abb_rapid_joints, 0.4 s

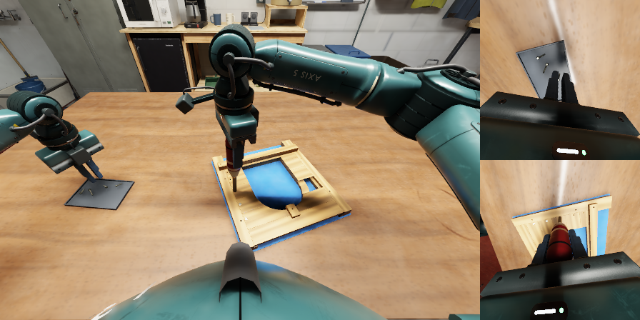R joints 95 13 -80 95 -84 100 -27, 408 13 152, 0 1 -100, 94 34 0, 34. L joints 56 69 -50 96 -101 99 -99, 443 414 44, 0 0 -100, 85 -53 0, 8. Torso joints 255. Base. Head 0 44. Camera 111 0 427, 72 0 -69, 0 -100 0
T_ROB_R: MoveAbsJ [95.0,13.0,-79.6,95.5,-84.2,100.5,-26.5], vmax, fine, tool0;
T_ROB_R: g_MoveTo 34.3;
T_ROB_L: MoveAbsJ [56.1,68.7,-50.5,96.5,-100.9,98.6,-98.7], vmax, fine, tool0;
T_ROB_L: g_MoveTo 8.1;
Set_torso [255.5];
Set_base [0.0,0.0,0.0];
Set_head [0.1,44.0];

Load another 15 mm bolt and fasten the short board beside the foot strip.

T_ROB_R: MoveAbsJ [95.8,12.9,-79.0,95.2,-83.3,101.2,-26.6], vmax, fine, tool0;
T_ROB_R: g_MoveTo 0.3;
T_ROB_L: MoveAbsJ [53.3,68.9,-51.2,98.3,-101.8,95.5,-93.1], vmax, fine, tool0;
T_ROB_L: g_MoveTo 9.1;
